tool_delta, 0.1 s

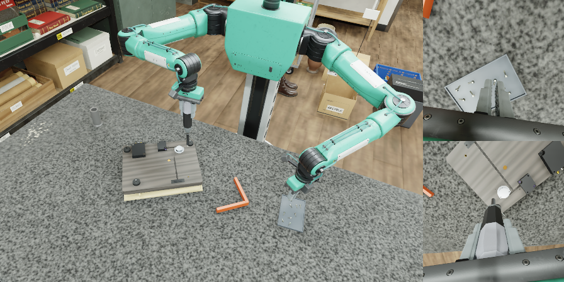R -50 728 905, 1 100 0, -95 1 32, 32. L 365 929 678, -9 100 3, 83 6 56, 7. Base. Camera 1751, 4 69 72, 100 -6 0

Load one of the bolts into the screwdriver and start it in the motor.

R507533503500500500490 L483503517493490505502 B500500500
